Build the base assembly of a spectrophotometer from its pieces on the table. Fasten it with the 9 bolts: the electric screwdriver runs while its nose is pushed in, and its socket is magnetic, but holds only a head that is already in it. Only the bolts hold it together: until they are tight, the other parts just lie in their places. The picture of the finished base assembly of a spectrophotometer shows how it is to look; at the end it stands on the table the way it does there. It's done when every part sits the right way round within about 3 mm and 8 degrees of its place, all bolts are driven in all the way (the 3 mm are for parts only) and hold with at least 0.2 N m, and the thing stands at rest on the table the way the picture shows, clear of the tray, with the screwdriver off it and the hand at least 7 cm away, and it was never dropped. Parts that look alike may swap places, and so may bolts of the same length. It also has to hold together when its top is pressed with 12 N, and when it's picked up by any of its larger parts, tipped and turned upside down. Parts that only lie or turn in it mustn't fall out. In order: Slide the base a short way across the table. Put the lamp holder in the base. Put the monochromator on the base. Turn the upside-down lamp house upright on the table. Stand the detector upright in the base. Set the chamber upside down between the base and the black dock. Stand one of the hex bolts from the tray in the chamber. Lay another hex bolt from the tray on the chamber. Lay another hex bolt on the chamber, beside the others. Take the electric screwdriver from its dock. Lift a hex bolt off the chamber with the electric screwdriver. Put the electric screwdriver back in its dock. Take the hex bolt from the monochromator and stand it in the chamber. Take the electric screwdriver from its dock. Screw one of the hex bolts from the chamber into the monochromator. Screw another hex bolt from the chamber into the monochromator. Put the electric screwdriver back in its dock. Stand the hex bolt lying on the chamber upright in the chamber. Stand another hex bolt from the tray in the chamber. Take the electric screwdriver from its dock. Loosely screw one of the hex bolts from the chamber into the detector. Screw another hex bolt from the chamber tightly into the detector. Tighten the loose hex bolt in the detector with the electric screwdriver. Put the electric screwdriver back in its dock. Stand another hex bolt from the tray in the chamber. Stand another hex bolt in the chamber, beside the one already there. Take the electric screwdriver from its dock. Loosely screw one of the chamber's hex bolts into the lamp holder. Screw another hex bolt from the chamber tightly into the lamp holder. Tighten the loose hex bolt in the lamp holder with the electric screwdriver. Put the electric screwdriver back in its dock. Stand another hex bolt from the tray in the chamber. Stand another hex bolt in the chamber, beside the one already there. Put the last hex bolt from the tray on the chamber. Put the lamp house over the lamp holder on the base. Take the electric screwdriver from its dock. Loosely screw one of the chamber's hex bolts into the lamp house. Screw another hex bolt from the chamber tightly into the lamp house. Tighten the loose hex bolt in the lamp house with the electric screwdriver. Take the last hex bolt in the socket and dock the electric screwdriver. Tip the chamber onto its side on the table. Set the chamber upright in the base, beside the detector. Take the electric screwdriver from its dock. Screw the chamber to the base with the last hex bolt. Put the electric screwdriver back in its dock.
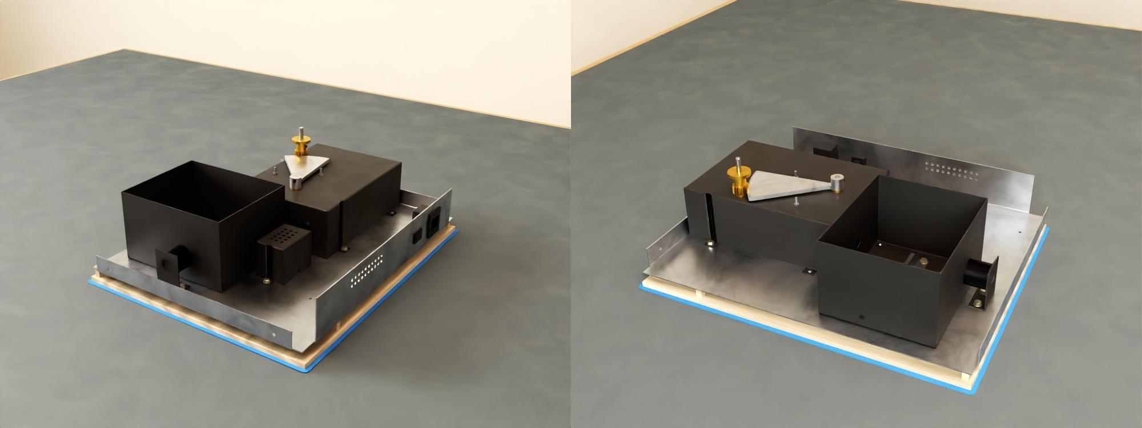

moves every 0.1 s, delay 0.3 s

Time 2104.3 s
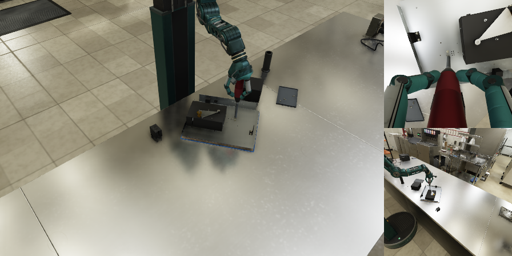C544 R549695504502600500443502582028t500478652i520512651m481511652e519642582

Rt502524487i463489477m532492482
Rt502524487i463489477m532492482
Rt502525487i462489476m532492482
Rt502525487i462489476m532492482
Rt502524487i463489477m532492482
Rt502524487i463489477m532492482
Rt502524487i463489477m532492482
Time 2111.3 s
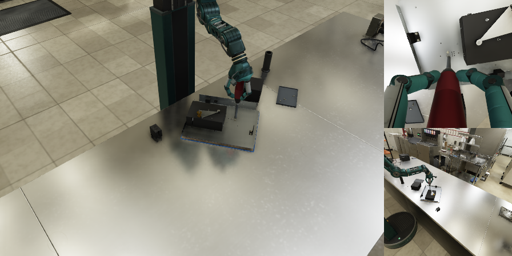C544 R549696503502600499443502582028t500478652i520512651m481511652e519642581

Rt502524487i464490479m532492482
Rt502524487i464490479m532492482
Rt502524487i464490478m532492482
Rt502524487i464489478m532492482
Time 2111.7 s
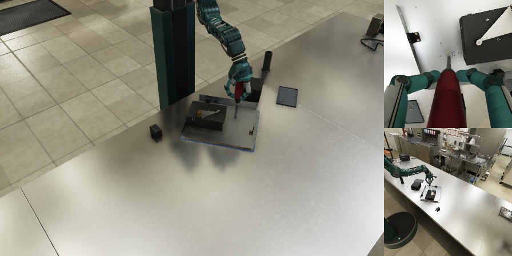C544 R549696503502600499443502582028t500478652i520512651m481511652e519642581

Rt502524487i464489478m532492482
Rt502524487i464490478m532492482
Rt502524487i464490478m532492482
Rt502524487i464490478m532492482
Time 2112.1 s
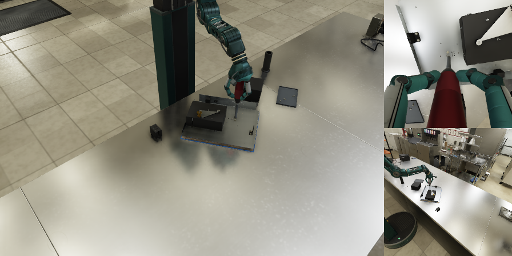C544 R549696503502600499443502582028t500478652i520512651m481511652e519642581

Rt502524487i464490478m532492482
Rt502524487i464490478m532492482
R500502500t502524487i464490478m532492482
R500499501t502524487i464489478m532492482
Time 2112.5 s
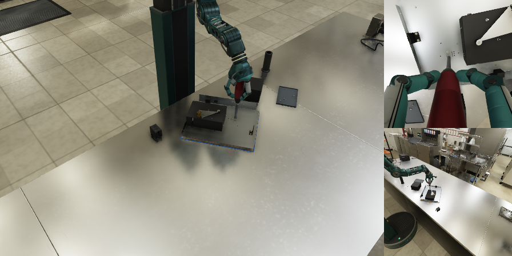C544 R549696503502600499443502582028t500478652i520512651m481511652e519642581

R500498500t502525487i464489478m532492482
Rt502525487i464489478m532492482
R500500500t502525487i464489478m532492482
Rt502525487i464489478m532492482
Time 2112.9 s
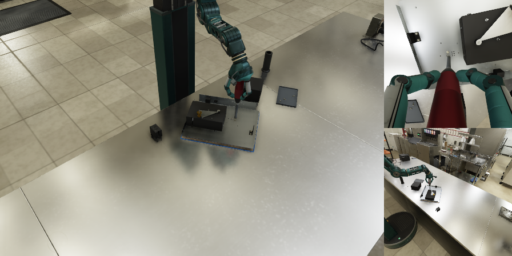C544 R549695504502600499443502582028t500477652i520512651m481511652e519642582

Rt502525487i464489478m532492482
Rt502525487i464489478m532492482
Rt502525487i464489478m532492482
Rt502525487i464489478m532492482
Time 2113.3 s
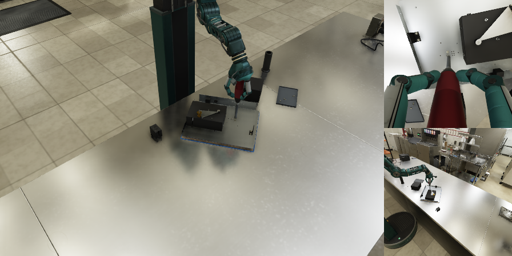C544 R549695504502600500443502582028t500477652i520512651m481511652e519642582

Rt502525487i464489478m532492482
Rt502525487i464489478m532492482
Rt502525487i464489478m532492482
Rt502525487i464489478m532492482
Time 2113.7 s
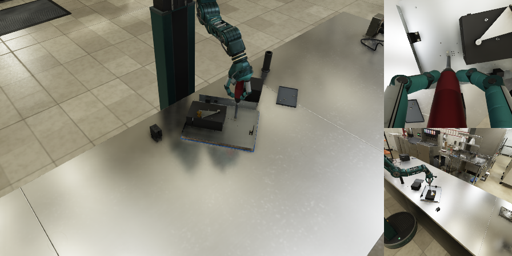C544 R549695504502600499443502582028t500477652i520512651m481511652e519642582

Rt502525487i464489478m532492482
Rt502525487i464489478m532492482
R500499500t502525487i464489478m532492482
R500496500t502525487i464489478m532492482
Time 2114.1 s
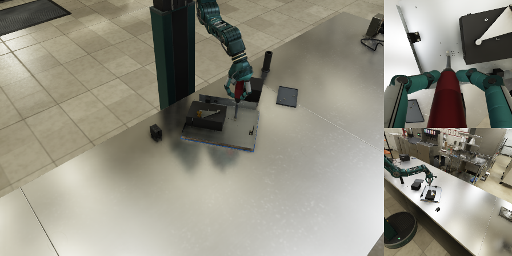C544 R549695504502600499443502582028t500477652i520512651m481511652e519642582

R500491500t502525487i464489478m532492482
R500485500t502525487i463488477m532492482
R500480499t502525487i463489477m532492482
R499479496t502525487i463489477m532492482
